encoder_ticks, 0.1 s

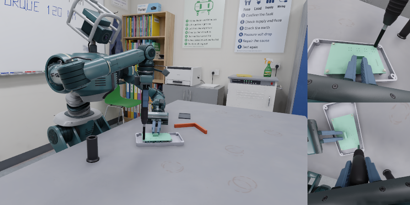R joints 93 33 -75 104 -83 105 37, 423 -113 190, -1 0 -100, 58 -81 0, 31. L joints 39 39 -64 114 -124 31 -5, 434 -24 35, 36 -83 -43, -92 -39 0, 12. Torso joints 282. Base. Camera 856 -839 379, -46 86 -22, 88 48 2
3108,2424,1190,3236,1102,3247,2474,31,2491,2496,1318,3350,640,2399,1990,12,282,0,0,2048

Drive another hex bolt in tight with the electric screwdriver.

3100,2427,1186,3238,1095,3241,2472,0,2492,2495,1315,3347,641,2403,1989,12,282,0,0,2048
